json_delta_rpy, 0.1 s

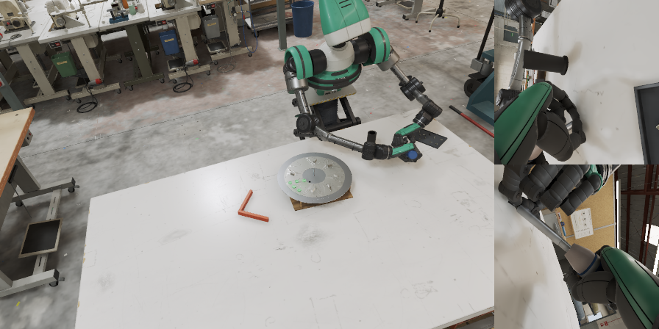R 687 94 43, 62 53 -58, -19 82 54, 0, tips 36 65 102, 20 36 70, 5 35 71, -9 30 67, -21 29 65. L 554 106 0, 47 -25 -85, 46 89 -1, 0, tips 18 -40 106, 19 -52 107, 7 -45 63, -10 -43 56, -22 -42 51. Base. Camera 1561 -770 1064, -75 12 -66, 26 96 -13

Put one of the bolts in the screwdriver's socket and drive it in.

{"right": {"position": {"x": 1.1, "y": -0.8, "z": 1.1}}}
